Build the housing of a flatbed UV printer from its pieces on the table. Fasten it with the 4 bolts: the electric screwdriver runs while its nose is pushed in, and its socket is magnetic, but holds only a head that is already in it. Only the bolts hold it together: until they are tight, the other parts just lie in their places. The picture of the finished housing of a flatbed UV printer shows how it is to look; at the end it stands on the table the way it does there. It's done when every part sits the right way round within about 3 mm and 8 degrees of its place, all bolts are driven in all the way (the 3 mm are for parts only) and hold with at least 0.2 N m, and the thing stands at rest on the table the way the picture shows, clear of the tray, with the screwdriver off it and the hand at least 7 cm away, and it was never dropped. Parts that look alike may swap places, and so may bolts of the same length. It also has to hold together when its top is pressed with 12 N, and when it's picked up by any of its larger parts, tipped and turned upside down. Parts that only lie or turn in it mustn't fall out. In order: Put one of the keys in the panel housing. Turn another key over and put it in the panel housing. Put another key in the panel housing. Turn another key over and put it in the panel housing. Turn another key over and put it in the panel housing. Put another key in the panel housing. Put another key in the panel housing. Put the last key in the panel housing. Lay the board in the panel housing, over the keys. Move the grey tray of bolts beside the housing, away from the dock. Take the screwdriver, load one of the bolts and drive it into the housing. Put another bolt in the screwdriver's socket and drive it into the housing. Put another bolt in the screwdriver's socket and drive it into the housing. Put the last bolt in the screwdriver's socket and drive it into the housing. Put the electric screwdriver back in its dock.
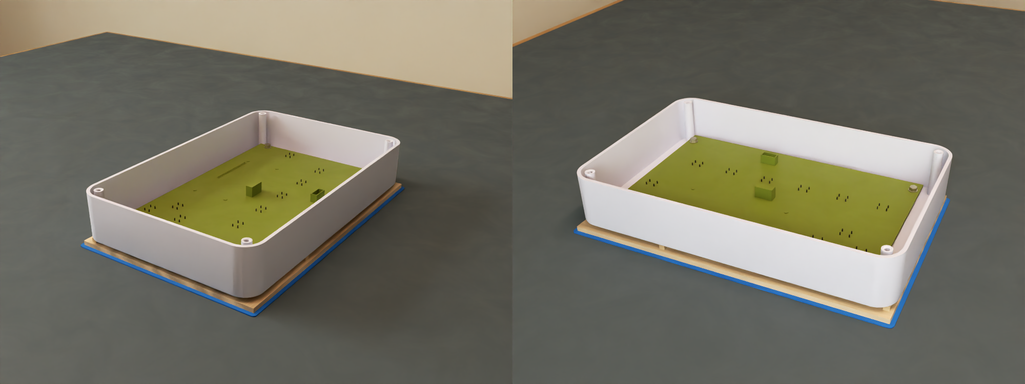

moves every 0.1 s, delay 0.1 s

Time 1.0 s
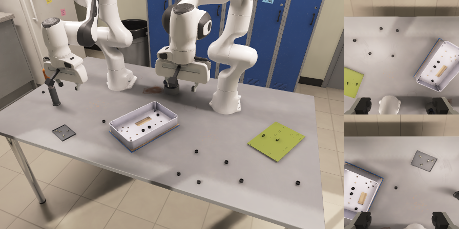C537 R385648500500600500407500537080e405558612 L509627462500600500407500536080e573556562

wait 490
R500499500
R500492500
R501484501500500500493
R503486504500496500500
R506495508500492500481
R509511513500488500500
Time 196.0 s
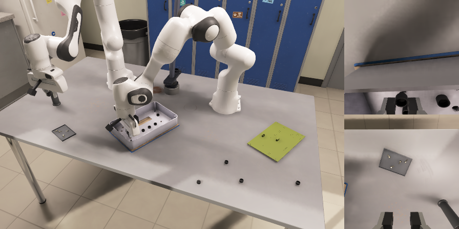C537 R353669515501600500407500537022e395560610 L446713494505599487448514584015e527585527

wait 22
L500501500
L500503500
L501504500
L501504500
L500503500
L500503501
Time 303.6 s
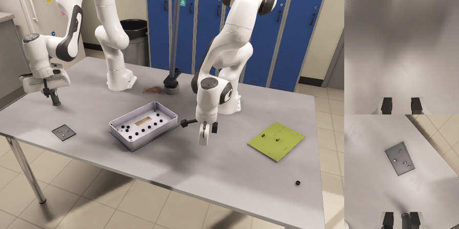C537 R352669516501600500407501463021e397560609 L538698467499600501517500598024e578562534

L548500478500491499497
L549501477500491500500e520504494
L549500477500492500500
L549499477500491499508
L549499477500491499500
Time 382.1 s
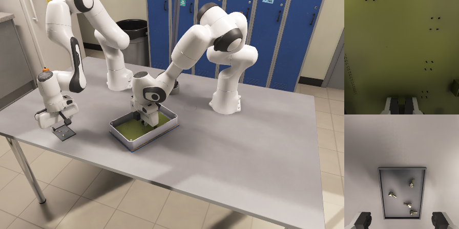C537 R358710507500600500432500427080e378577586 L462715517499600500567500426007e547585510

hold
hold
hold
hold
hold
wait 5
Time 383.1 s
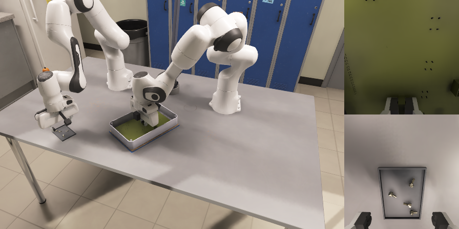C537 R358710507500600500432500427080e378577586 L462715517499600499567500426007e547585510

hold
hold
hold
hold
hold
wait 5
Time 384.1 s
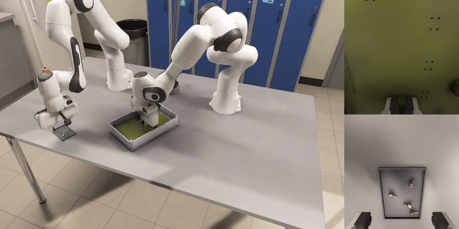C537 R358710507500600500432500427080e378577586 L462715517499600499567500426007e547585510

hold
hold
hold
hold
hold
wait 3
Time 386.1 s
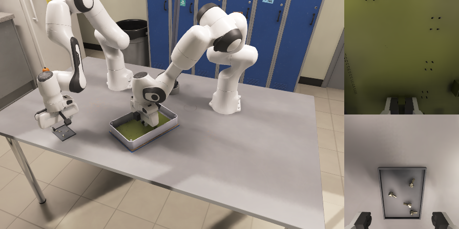C537 R358710507500600500432500427080e378577586 L462715518500600500567500426007e546585510

hold
hold
hold
hold
hold
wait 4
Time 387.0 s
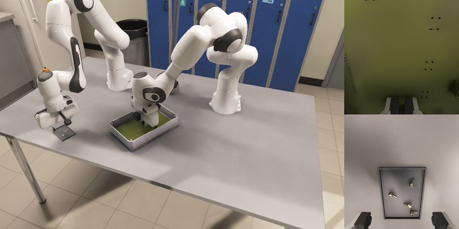C537 R358710507500600500432500427080e378577586 L462715517500600500567500426007e546585510

hold
hold
hold
hold
hold
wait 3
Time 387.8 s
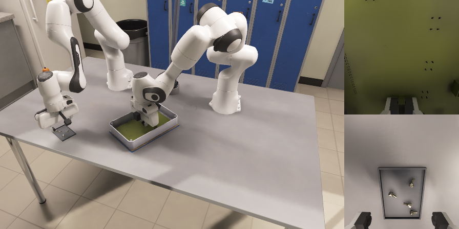C537 R358710507500600500432500427080e378577586 L462715517500600500567500426007e546585510

hold
hold
hold
hold
hold
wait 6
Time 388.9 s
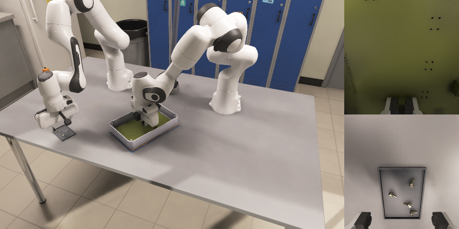C537 R358710507500600500432500427080e378577586 L462715517500600500567500426007e546585510

hold
hold
hold
hold
hold
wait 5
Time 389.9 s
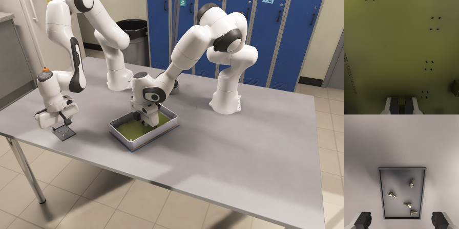C537 R358710507500600500432500427080e378577586 L462715517500600500567500426007e546585510

hold
hold
hold
hold
hold
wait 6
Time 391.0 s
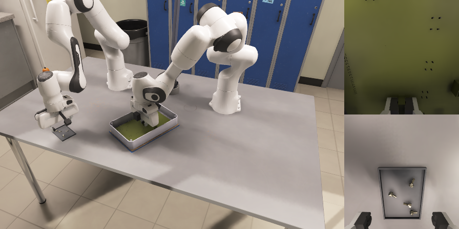C537 R358710507500600500432500427080e378577586 L462715517500600500567500426007e546585510

hold
hold
hold
hold
hold
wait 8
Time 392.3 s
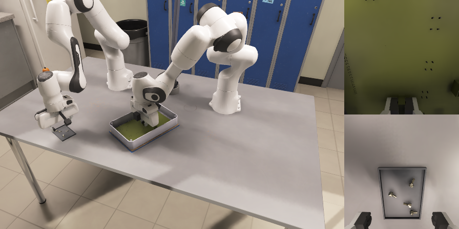C537 R358710507500600500432500427080e378577586 L462715517500600500567500426007e546585510

hold
hold
hold
hold
hold
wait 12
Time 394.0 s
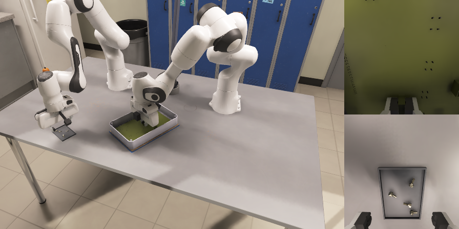C537 R358710507500600500432500427080e378577586 L462715517500600500567500426007e546585510

hold
hold
hold
hold
hold
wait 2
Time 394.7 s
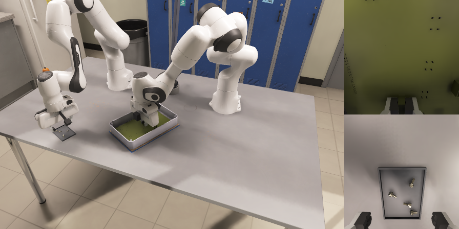C537 R358710507500600500432500427080e378577586 L462715517500600500567500426007e546585510

hold
hold
hold
hold
hold
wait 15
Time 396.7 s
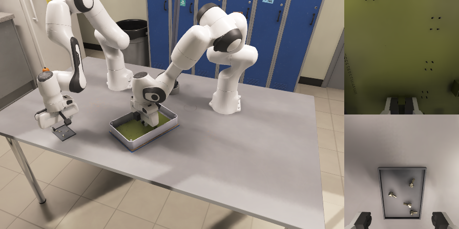C537 R358710507500600500432500427080e378577586 L462715517500600500567500426007e546585510

hold
hold
hold
hold
hold
hold
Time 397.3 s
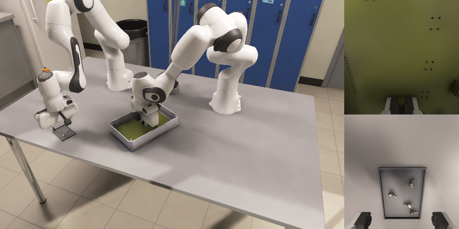C537 R358710507500600500432500427080e378577586 L462715517500600500567500426007e546585510

hold
hold
hold
hold
hold
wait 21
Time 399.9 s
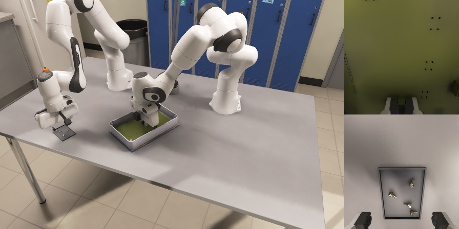C537 R358710507500600500432500427080e378577586 L462715517500600500567500426007e546585510

hold
hold
hold
hold
hold
hold
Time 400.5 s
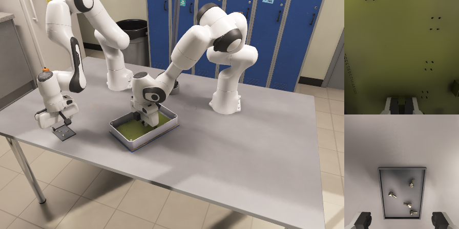C537 R358710507500600500432500427080e378577586 L462715517500600500567500426007e546585510

hold
hold
hold
hold
hold
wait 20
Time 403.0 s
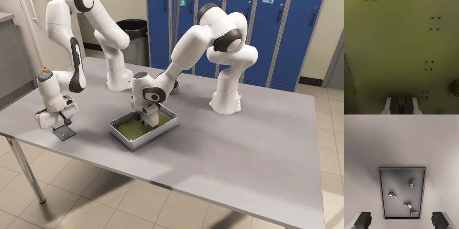C537 R358710507500600500432500427080e378577586 L462715517500600500567500426007e546585510

hold
hold
hold
hold
hold
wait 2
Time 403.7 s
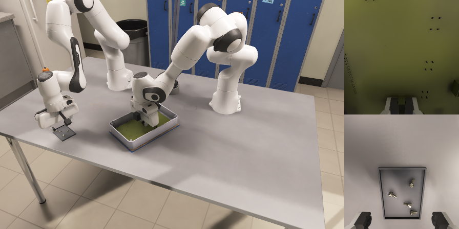C537 R358710507500600500432500427080e378577586 L462715517500600500567500426007e546585510

hold
hold
hold
hold
hold
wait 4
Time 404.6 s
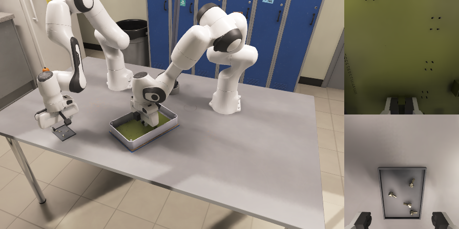C537 R358710507500600500432500427080e378577586 L462715517500600500567500426007e546585510

hold
hold
hold
hold
hold
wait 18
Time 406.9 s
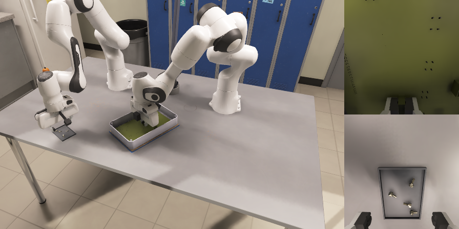C537 R358710507500600500432500427080e378577586 L462715517500600500567500426007e546585510

hold
hold
hold
hold
hold
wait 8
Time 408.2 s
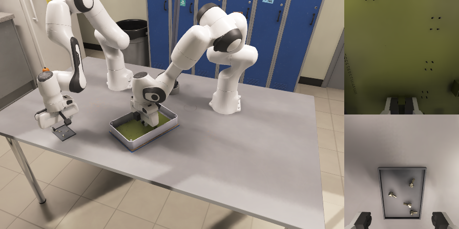C537 R358710507500600500432500427080e378577586 L462715517500600500567500426007e546585510

hold
hold
hold
hold
hold
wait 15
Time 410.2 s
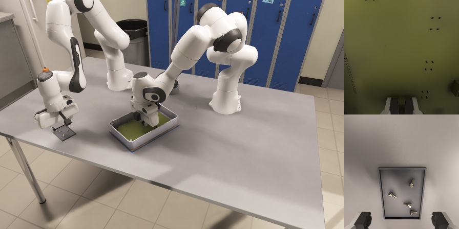C537 R358710507500600500432500427080e378577586 L462715517500600500567500426007e546585510

hold
hold
hold
hold
hold
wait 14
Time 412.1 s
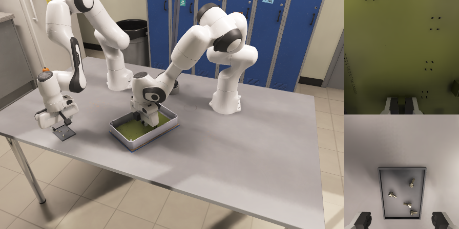C537 R358710507500600500432500427080e378577586 L462715517500600500567500426007e546585510

hold
hold
hold
hold
hold
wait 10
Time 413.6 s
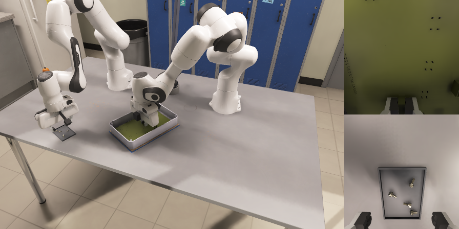C537 R358710507500600500432500427080e378577586 L462715517500600500567500426007e546585510

hold
hold
hold
hold
hold
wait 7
